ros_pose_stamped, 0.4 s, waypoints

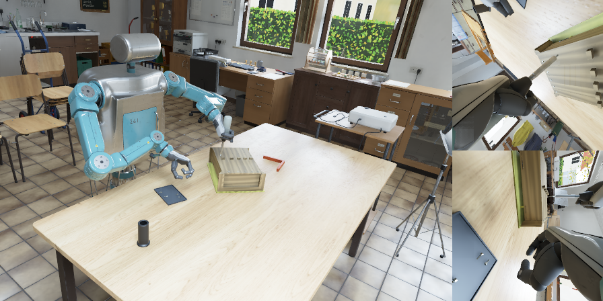R 430 2 94, 58 -27 -77, 44 90 1, 4, tips 18 33 107, 18 61 108, 6 44 74. L 508 272 254, 71 61 -36, -47 79 40, 0, tips 37 -66 101, 19 -34 72, 5 -34 71. Base. Camera 1308 -997 841, -51 76 -40, 80 59 10
right_pose: {position: {x: 0.4298, y: 0.0023, z: 0.0941}, orientation: {x: 0.213, y: 0.917, z: -0.069, w: 0.331}}
right_gripper: {position: 0.0041}
right_thumb: {thumb_x: 0.0175, thumb_y: 0.0332, thumb_z: 0.1066}
right_index: {index_x: 0.0183, index_y: 0.0609, index_z: 0.1080}
right_middle: {middle_x: 0.0063, middle_y: 0.0438, middle_z: 0.0742}
left_pose: {position: {x: 0.5078, y: 0.2722, z: 0.2536}, orientation: {x: -0.111, y: 0.816, z: 0.307, w: 0.477}}
left_gripper: {position: 0.0000}
left_thumb: {thumb_x: 0.0366, thumb_y: -0.0656, thumb_z: 0.1012}
left_index: {index_x: 0.0195, index_y: -0.0344, index_z: 0.0723}
left_middle: {middle_x: 0.0054, middle_y: -0.0343, middle_z: 0.0710}
base: {forward: 0.0000, left: 0.0000, turn_left: 0.000}

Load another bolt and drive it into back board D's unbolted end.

right_pose: {position: {x: 0.4170, y: -0.0061, z: 0.0738}, orientation: {x: 0.379, y: 0.913, z: -0.056, w: 0.141}}
right_gripper: {position: 0.0031}
right_thumb: {thumb_x: 0.0176, thumb_y: 0.0337, thumb_z: 0.1067}
right_index: {index_x: 0.0183, index_y: 0.0608, index_z: 0.1079}
right_middle: {middle_x: 0.0063, middle_y: 0.0439, middle_z: 0.0744}
left_pose: {position: {x: 0.4807, y: 0.3929, z: 0.2450}, orientation: {x: -0.255, y: 0.793, z: 0.403, w: 0.380}}
left_thumb: {thumb_x: 0.0345, thumb_y: -0.0701, thumb_z: 0.0997}
left_index: {index_x: 0.0222, index_y: -0.0444, index_z: 0.0554}
left_middle: {middle_x: 0.0056, middle_y: -0.0424, middle_z: 0.0541}
base: {forward: 0.0000, left: -0.0002, turn_left: 0.000}
